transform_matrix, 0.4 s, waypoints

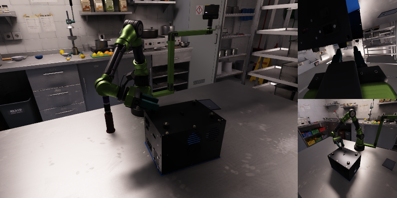R 333 -88 214, 40 84 -37, -90 44 2, 39. Camera 886 -369 524, -83 38 -42, 43 90 -3
matrix: -0.177 -0.900 0.399 0.333 -0.329 0.436 0.838 -0.088 -0.928 0.017 -0.373 0.214; gripper: 0.039

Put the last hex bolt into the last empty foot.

matrix: -0.117 -0.992 -0.040 0.327 -0.555 0.032 0.831 0.002 -0.823 0.120 -0.555 0.235
